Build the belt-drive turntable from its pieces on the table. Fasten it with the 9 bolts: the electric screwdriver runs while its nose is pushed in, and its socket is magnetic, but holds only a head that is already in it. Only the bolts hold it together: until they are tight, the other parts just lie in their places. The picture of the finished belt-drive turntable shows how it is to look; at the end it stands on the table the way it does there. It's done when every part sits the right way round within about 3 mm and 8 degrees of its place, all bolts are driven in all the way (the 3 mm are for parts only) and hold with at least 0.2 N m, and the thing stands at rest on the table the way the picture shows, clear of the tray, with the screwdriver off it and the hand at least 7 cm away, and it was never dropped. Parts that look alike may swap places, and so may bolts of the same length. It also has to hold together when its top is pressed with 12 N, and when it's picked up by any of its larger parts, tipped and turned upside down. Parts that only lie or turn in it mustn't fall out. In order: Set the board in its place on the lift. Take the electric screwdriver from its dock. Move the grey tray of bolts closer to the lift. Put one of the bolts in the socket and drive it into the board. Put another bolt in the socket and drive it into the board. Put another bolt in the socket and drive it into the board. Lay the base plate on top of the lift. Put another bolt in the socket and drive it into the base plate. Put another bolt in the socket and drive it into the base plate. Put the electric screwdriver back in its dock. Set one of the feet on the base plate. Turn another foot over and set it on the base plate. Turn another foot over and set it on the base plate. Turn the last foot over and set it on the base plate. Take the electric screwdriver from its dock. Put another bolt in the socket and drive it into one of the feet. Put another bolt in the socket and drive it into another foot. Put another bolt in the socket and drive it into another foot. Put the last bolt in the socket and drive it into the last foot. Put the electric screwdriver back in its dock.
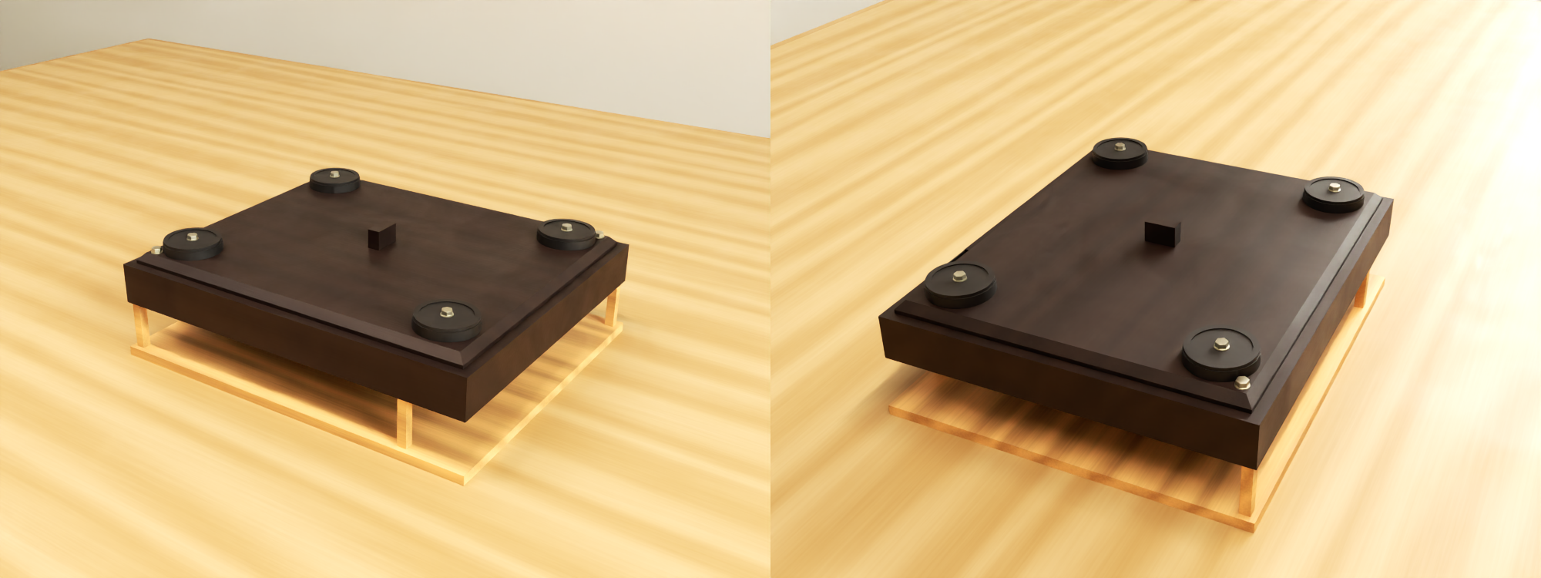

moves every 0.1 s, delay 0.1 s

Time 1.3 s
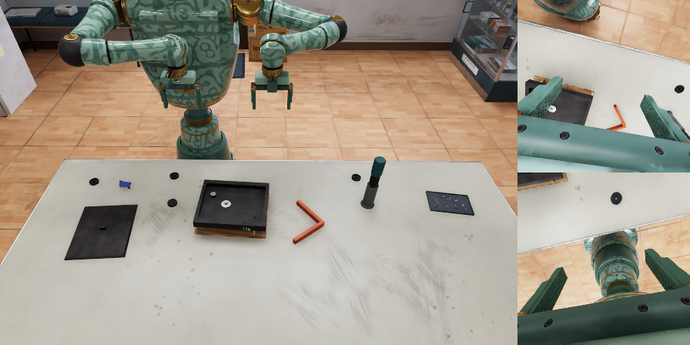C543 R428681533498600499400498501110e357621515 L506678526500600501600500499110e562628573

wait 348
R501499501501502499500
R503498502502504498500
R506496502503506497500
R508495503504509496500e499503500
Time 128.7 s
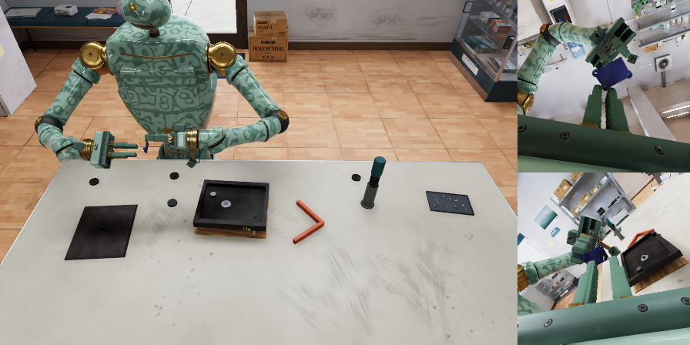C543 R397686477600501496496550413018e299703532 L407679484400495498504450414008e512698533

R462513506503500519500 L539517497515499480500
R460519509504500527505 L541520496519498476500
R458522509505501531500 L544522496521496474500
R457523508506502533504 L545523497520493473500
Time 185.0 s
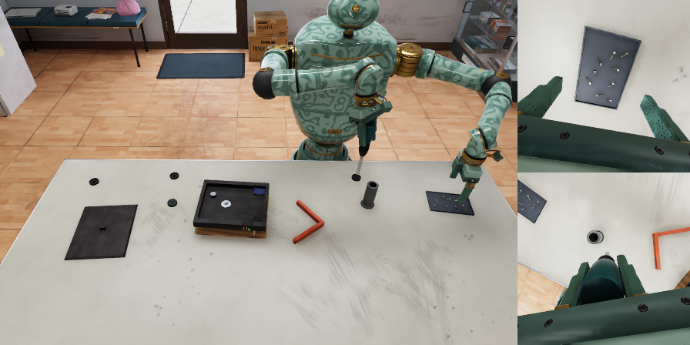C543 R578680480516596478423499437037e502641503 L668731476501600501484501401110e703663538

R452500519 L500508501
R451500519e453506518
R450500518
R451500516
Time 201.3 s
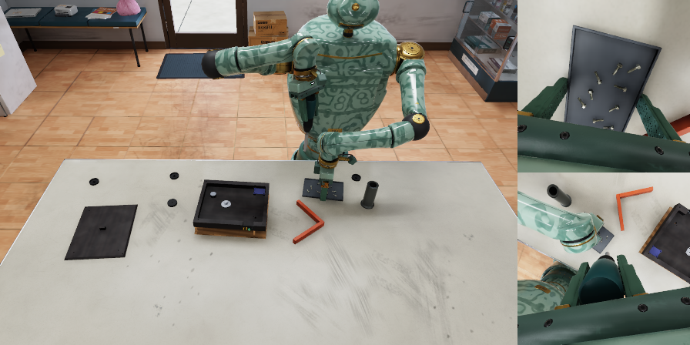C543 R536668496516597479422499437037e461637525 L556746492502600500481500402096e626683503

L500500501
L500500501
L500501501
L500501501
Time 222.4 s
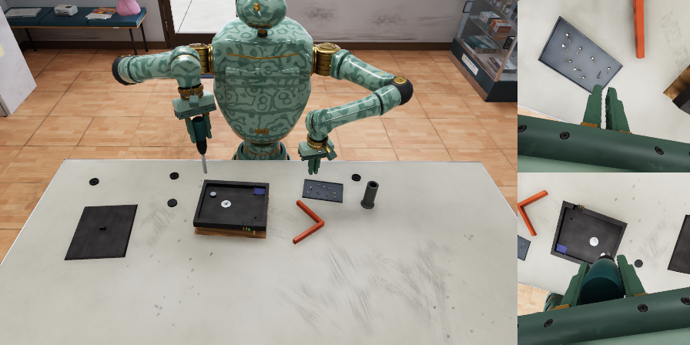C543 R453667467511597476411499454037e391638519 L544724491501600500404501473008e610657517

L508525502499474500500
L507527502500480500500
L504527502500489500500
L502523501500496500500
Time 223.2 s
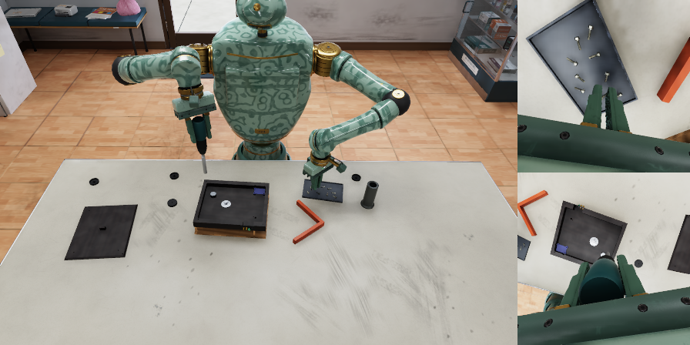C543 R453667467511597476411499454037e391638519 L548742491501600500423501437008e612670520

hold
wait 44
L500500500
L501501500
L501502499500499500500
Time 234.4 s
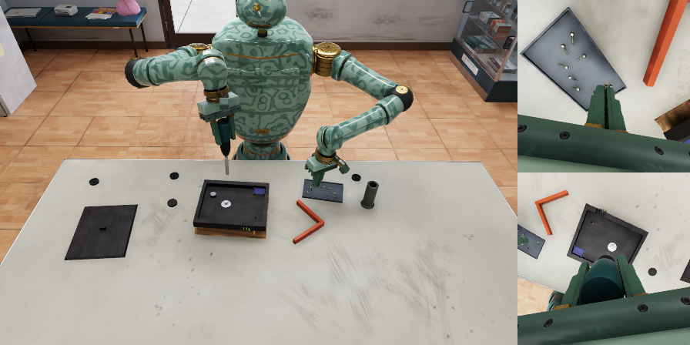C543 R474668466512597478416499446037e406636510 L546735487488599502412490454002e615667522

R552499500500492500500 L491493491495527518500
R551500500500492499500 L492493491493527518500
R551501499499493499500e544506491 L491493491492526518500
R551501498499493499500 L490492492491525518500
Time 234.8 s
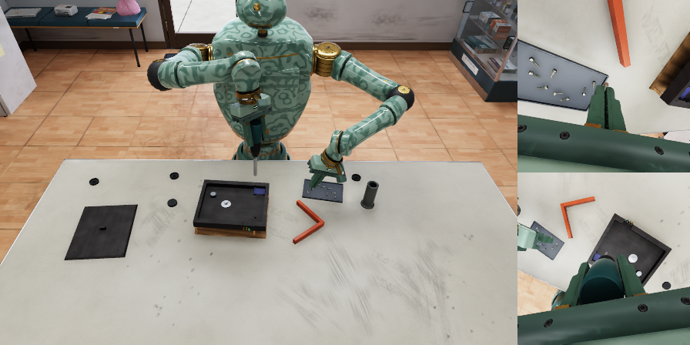C543 R497669465515597480423499436037e425635504 L542732483464593506407464494002e617669525

R552501499499492500500 L490492492489525519500
R551500500499493500500 L491492492487524519500
R546501501499494499500 L491492493486523519500
R537503500499495499500 L491491492485522520500
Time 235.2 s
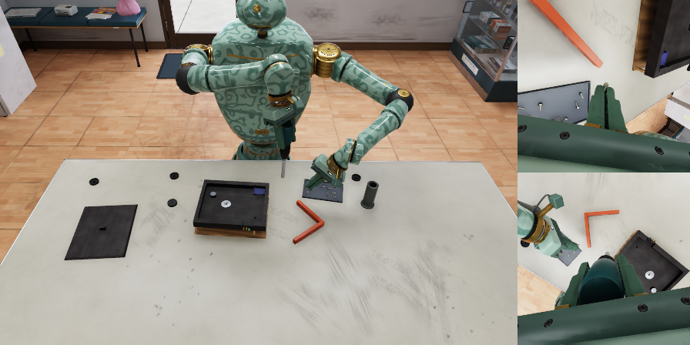C543 R519670464516597481430498428037e447637503 L538729479442581510425443534002e617673526

R521507499499497499500 L491490491483520520500
R508509501 L492490491482519520500
R501506501 L492490492481518520500
R499501501 L491490491480517520500
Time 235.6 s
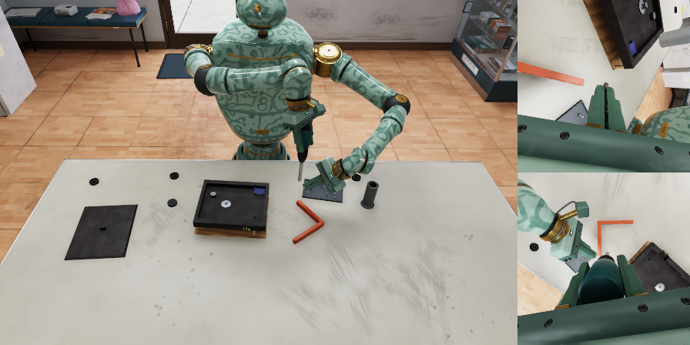C543 R530674464518597482434498425037e457639504 L535725475424564514460438567002e616679526

L492490491479515520500
L491490491478513521500
L491490491477512521500
L492491492477510520500
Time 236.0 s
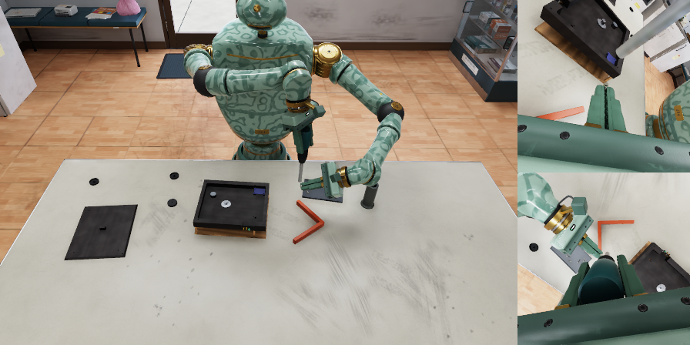C543 R530674464519597481434498425037e457640504 L531721470411543516495456590002e612685525

L493491492478508519500
R500498501500499500500 L495492493480506517500e486510495
L496494495485504513500
L497495497490502509500
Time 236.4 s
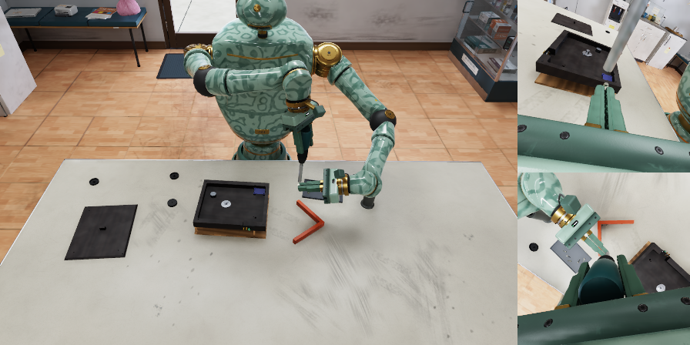C543 R530674464519597482434498425037e457640504 L528718467404521518516489598002e606691523

L498498499495501504500
L499499500498501501500
hold
hold
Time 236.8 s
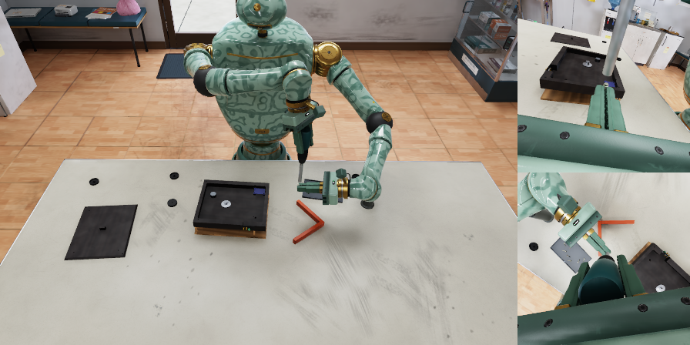C543 R530674464519597482434498425037e457640504 L527717466403515519519499598002e603693522

hold
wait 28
R499500501
R498502502
R498504503
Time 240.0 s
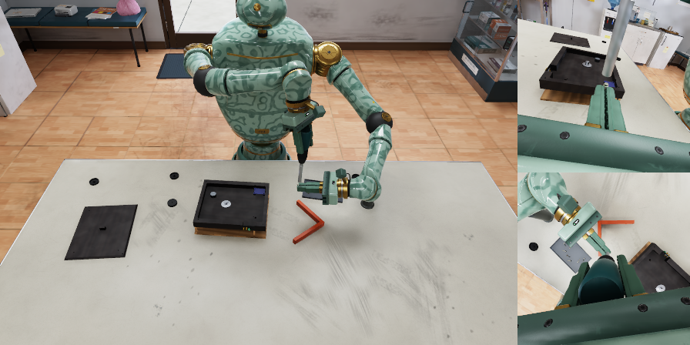C543 R529675464519597482434498425037e457640504 L527717466403515519519499598002e603693522

R498505504
R498505503
R498503502
R498501502
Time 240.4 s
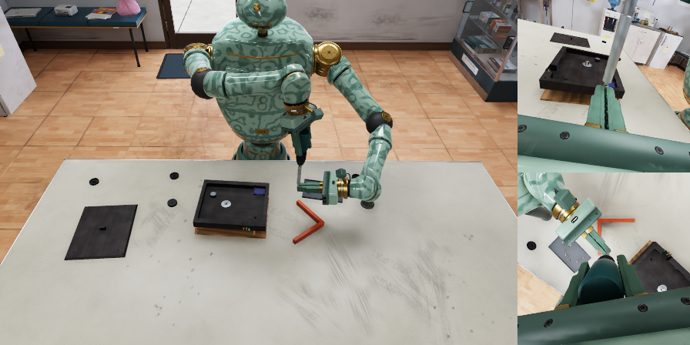C543 R529677465519597482434498425037e455641503 L527717466403515519519499598002e603693522

hold
R500498501
hold
hold
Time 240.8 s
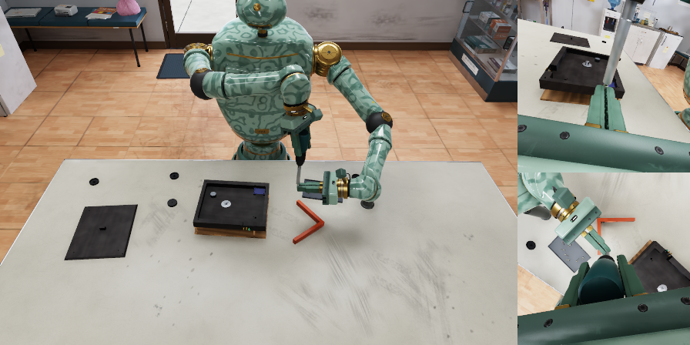C543 R528678465519597482434498425037e454642503 L527717466403515519519499598002e603693522

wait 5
R500499501
R500500501
R500501501
R500501501
R500502501
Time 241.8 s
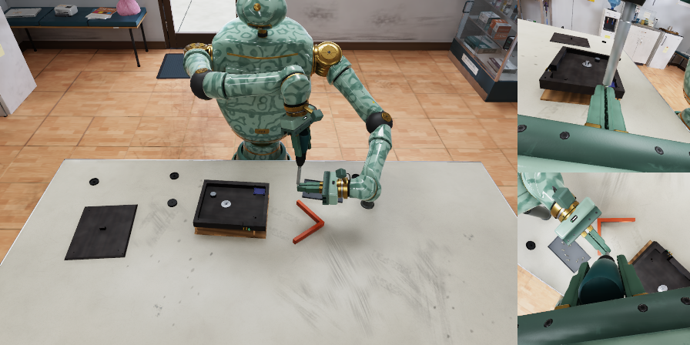C543 R529678465519597482434498425037e454642503 L527717466403515519519499598002e603693522

R500503501 L500498501
R500503501 L500497501500500502500
R500504501 L499497500501500505500
R499505501 L499497500501500508500
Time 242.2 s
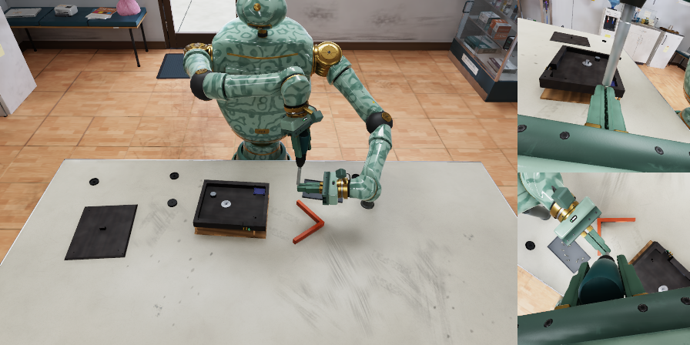C543 R529679465519597482434498425037e454643503 L527717466403515519519499598002e603693522

R499505501 L499497500501499509500
L499497501501499509500
R500503501 L499497500501500508500
L499498501501500505500
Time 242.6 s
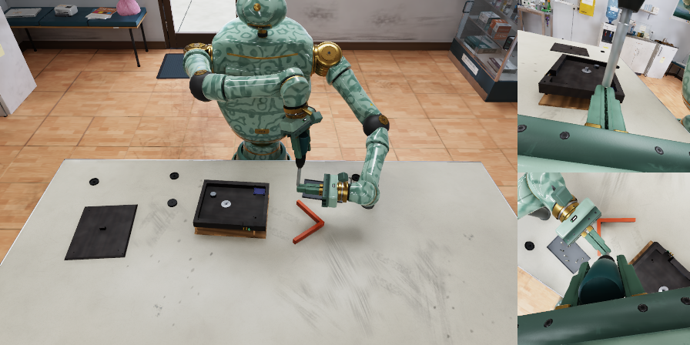C543 R528680465519596481434498425037e453643503 L527717466402504518518500598001e601696523

L500498501501500503500
R500501501 L500497501
R500499501
R499498501
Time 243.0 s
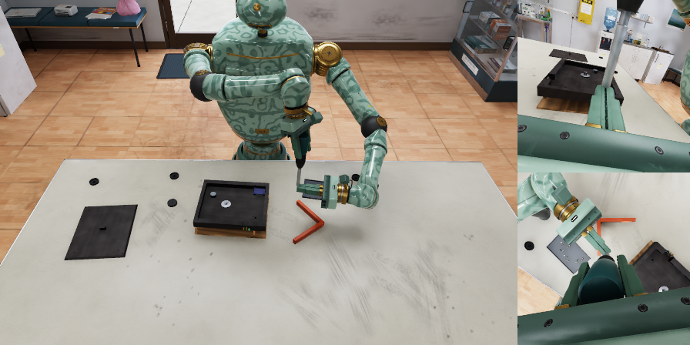C543 R529680465519596481434498425037e454643503 L527717466402500519519500598001e600697522

hold
hold
R500500501
hold
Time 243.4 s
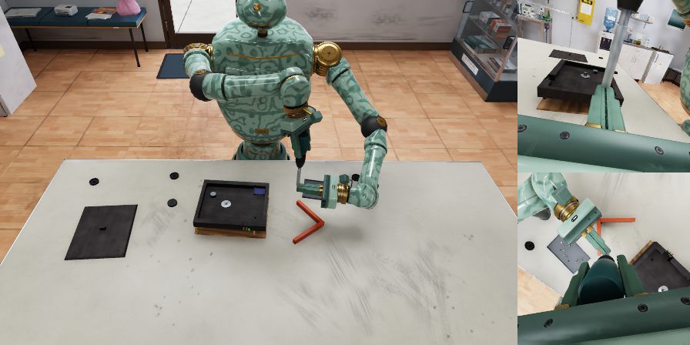C543 R528680465519596481434498425037e454643503 L527717466402500519519500598001e600697522

hold
hold
hold
hold
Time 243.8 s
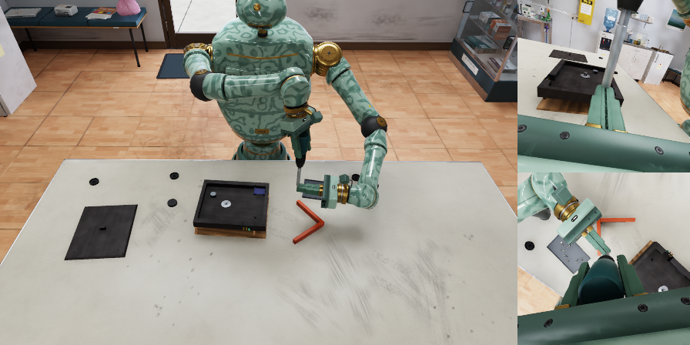C543 R529680465519596481434498425037e454643503 L527717466402499519519500598001e600697522

hold
hold
hold
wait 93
L500499501500500500514
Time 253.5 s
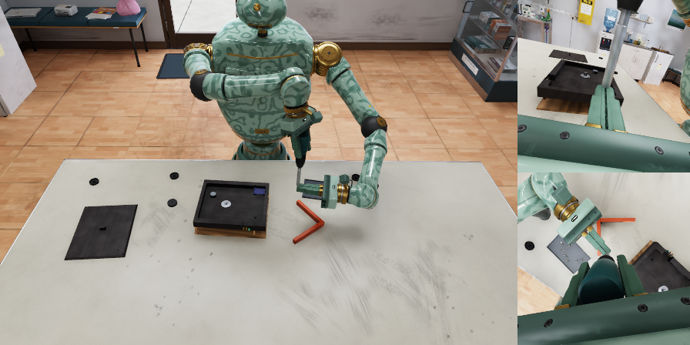C543 R529680465519596481434498425037e454643503 L527717466402499519519500598001e600697522

hold
hold
hold
R500497501
hold
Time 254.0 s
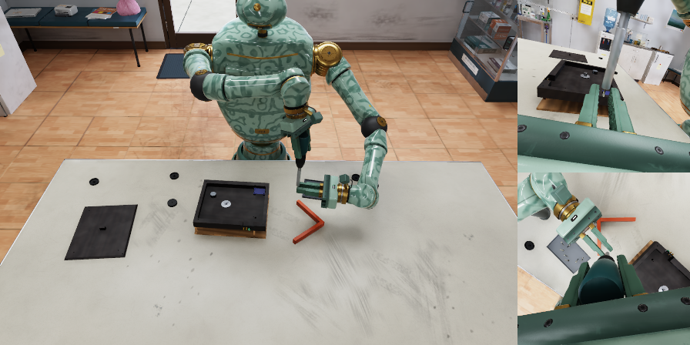C543 R529680465519597482434498425037e454643503 L527717466402499519519500598015e600697522

L501500500
L506499499
L513499500500500498500
L521501503501500493500
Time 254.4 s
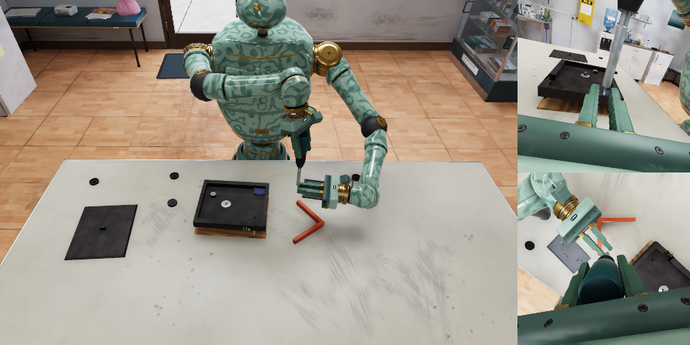C543 R529680465519597482434498425037e454643503 L528717465402499519519500598015e600697522

R498499502 L524504507503499487503
R494499503500501500500 L522508515504499477500
R487500505 L520511521505498470494
R478502508500502500500 L520512522506496467500
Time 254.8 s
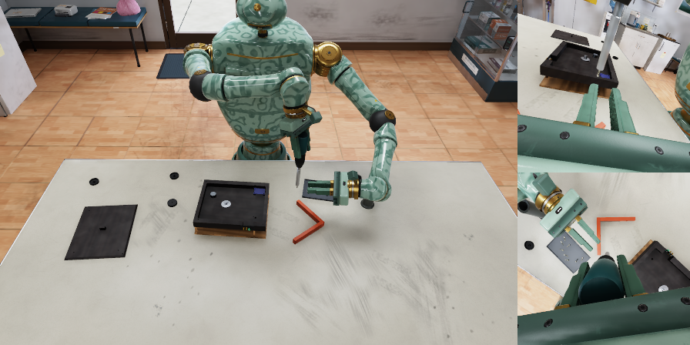C543 R528680466519597482434498425037e452643502 L537719468403519518517492598018e609691526

R469505510500503500500 L520512522505495467500
R460506513500503500500 L521511523504494467500
R456506515501503500500 L521510523504492467500
R455506515501503501500 L522509523503491467500
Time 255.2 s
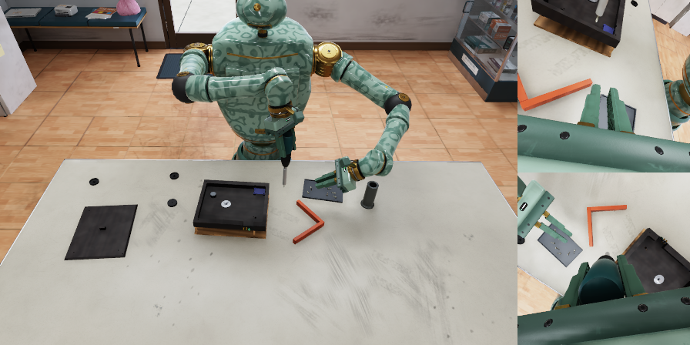C543 R515682470518596480431498428037e437644501 L546724478422561514502480598012e621679534

R457507514501503501500 L523509522502491468503
R463509512500503501500 L523509522500490468500
R471512509500503500500 L523509522499489468494
R482516506e482514503 L524511522498488468500
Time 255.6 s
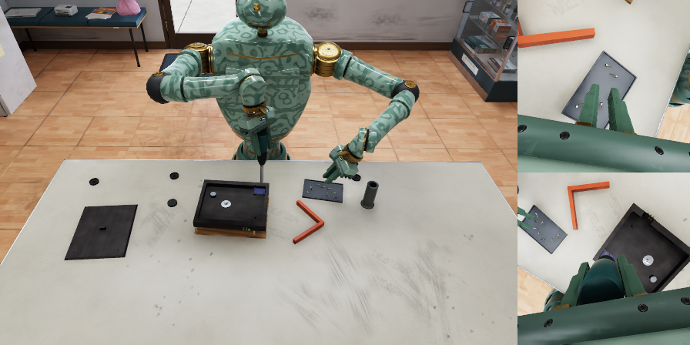C543 R497686476517596480428498431037e419645503 L556728487458591507478483596015e626670538

R492518503 L521515519498489471500
R498515501 L514523512499493481500
R499510501 L507527506499496490500e494505492
L503523503
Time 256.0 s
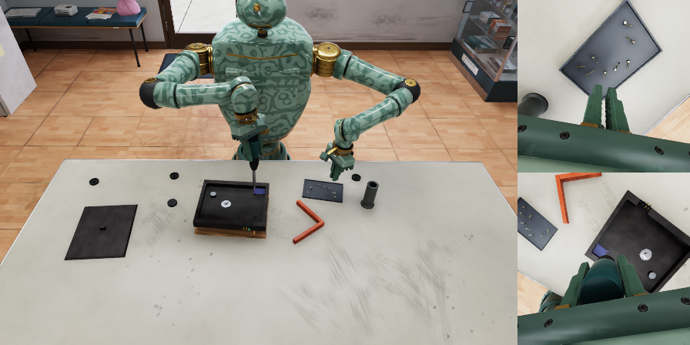C543 R492694477517596480427498432037e413651504 L565735495495600499460499592007e625669536

L501514501500500498500
L501507501
hold
R500499501
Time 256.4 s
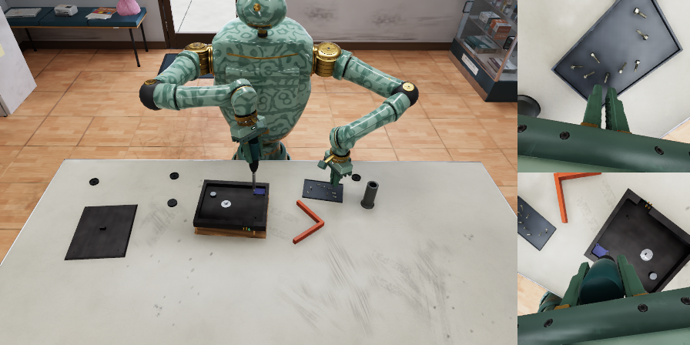C543 R492695477517596480427498432037e413652504 L566743495500600499459501591007e624671534

hold
hold
hold
hold
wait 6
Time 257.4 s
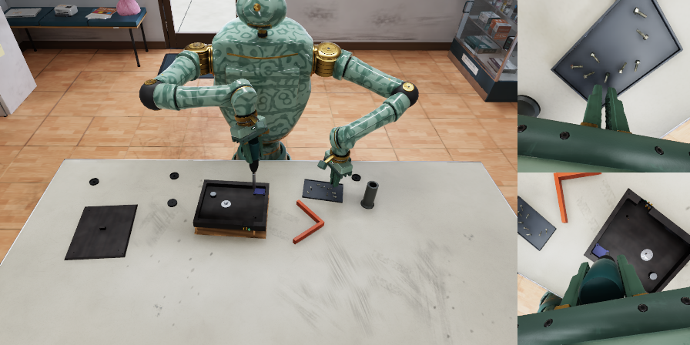C543 R492695477517596480427498432037e413652504 L566743495500600499459501591007e624671534

hold
hold
hold
hold
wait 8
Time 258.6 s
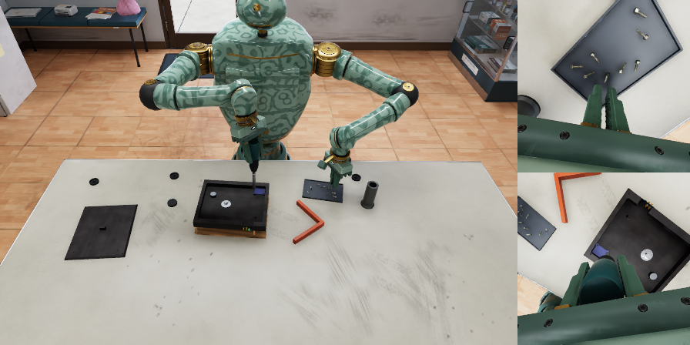C543 R492695477517596480427498432037e413652504 L566743495500600499459501591007e624671534

R500499501
R500500501
R500502501
R501503501
R501503500
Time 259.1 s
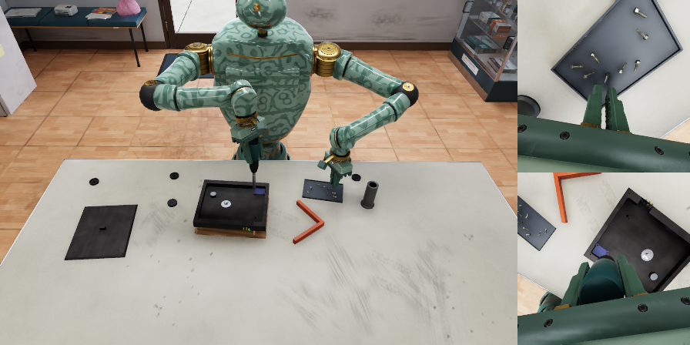C543 R492696477517596480427498432037e413653504 L566743495500600499459501591007e624671534

R500503501
R499503501
R499503501
R500503501
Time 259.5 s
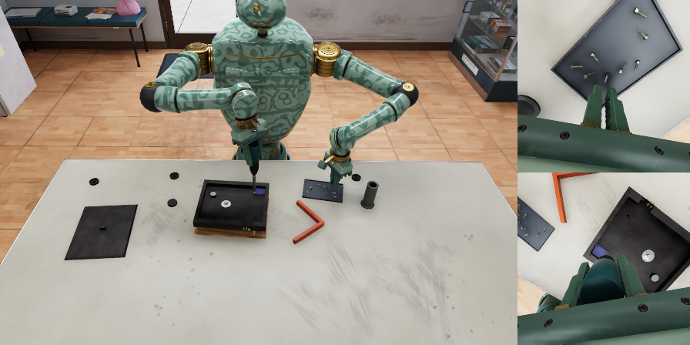C543 R492698477517596480427498432037e413654504 L565743495500600499459501591007e624671534

R500503501
R500502501
R499502501
R500498501
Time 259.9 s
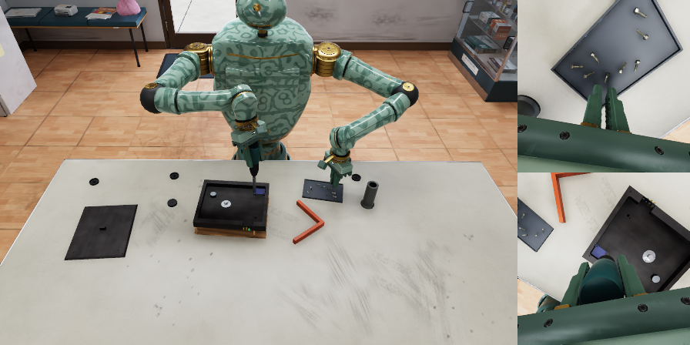C543 R492700477517596479427498432037e413655504 L566743495500600499459501591007e624671534

R500498501
hold
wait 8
R500501501
R500503501
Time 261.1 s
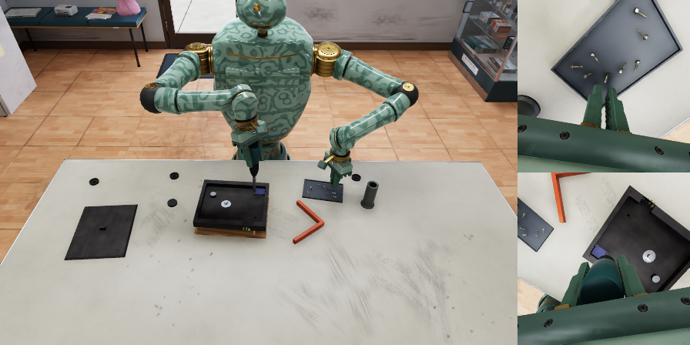C543 R492700477517596479427498432037e413655504 L566743495500600499459501591007e624671534

R499505501501500501500
R499505501
hold
hold
